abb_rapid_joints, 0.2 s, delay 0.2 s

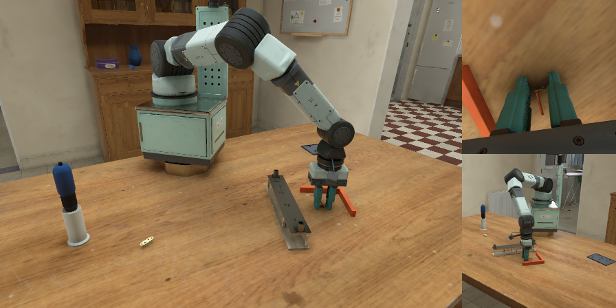R joints -47 74 41 85 -62 45 -78, 166 486 13, 0 0 -100, 19 -98 0, 23. Camera 911 387 472, -89 -21 -40, -24 97 2
MoveAbsJ [-46.8,74.5,40.7,84.7,-62.3,45.3,-77.8], vmax, fine, tool0;
g_MoveTo 23.4;

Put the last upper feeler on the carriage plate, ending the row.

MoveAbsJ [-46.9,74.6,40.6,84.6,-62.4,45.2,-77.9], vmax, fine, tool0;
g_MoveTo 0.3;
